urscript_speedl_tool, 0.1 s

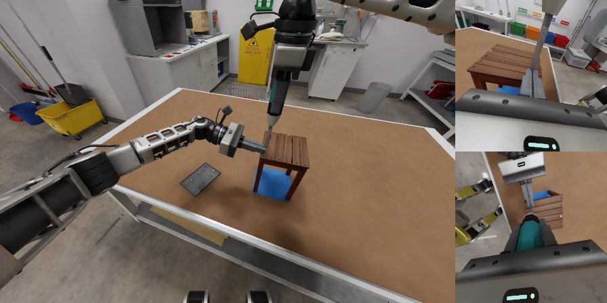R 116 168 338, 0 100 0, 28 -1 96, 34. L 105 320 342, 94 17 -29, -30 0 -96, 1. Base. Head 0 44. Camera 531, 0 70 72, 100 0 0

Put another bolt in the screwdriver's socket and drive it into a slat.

speedl(in_tool([0.000, 0.000, 0.000, 0.00, 0.00, 0.00]), a=5) # right
rq_move(252) # right
speedl(in_tool([-0.004, 0.000, 0.004, 0.00, 0.00, 0.00]), a=5) # left
rq_move(217) # left
set_base([0.000, 0.000, 0.00])
set_head([0.00, 0.00])
